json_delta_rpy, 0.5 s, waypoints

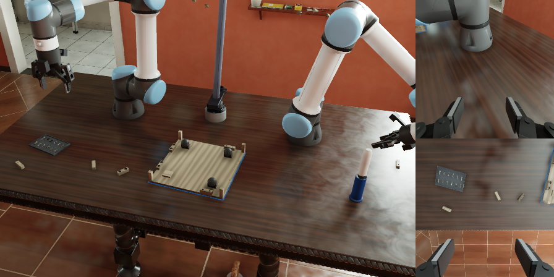R 538 -455 367, 0 0 -100, 0 100 0, 85. L 190 715 112, -39 -66 -64, -86 52 0, 63. Camera 1724 400 1075, -80 -20 -56, -25 97 1

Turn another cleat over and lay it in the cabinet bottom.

{"right": {"position": {"x": -0.1, "y": -0.2, "z": 0.2}}, "left": {"position": {"x": -5.4, "y": 93.5, "z": -31.1}, "rotation": {"roll": -7.3, "pitch": 4.4, "yaw": 19.0}}}
